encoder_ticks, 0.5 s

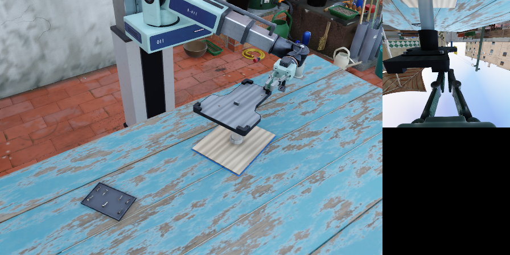R joints -29 76 87 87 -83 -97 -77, 667 85 221, 34 -94 -9, 94 34 -3, 6. Torso joints 665. Base. Camera 1348 -706 878, -63 42 -65, 55 83 0
1720,2913,87,87,1105,942,1173,6,665,0,0,2048

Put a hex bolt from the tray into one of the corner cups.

1720,2910,88,88,1106,942,1176,12,665,0,0,2048
